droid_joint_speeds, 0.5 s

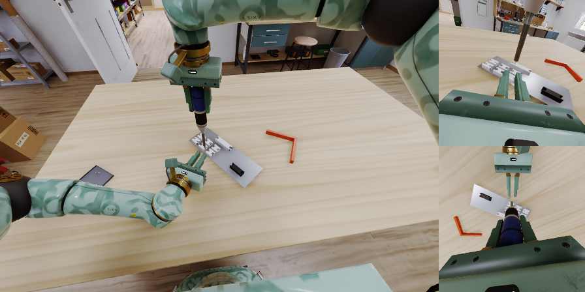R joints 126 6 -107 77 147 -99 110, 527 1 259, 1 0 -100, 25 97 0, 33. L joints 74 31 -113 116 -13 -79 -52, 502 18 71, 86 -46 -20, -47 -88 0, 13. Torso joints 251. Base. Camera 179 -9 520, 62 -8 -78, -12 -99 0

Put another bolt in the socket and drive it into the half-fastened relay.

[-0.02, 0.01, 0.03, -0.01, -0.01, -0.03, -0.10, 0.79, 0.03, 0.10, -0.01, 0.14, 0.15, -0.09, -0.01, 0.86, 0.000, 0.000, 0.000, 0.000]
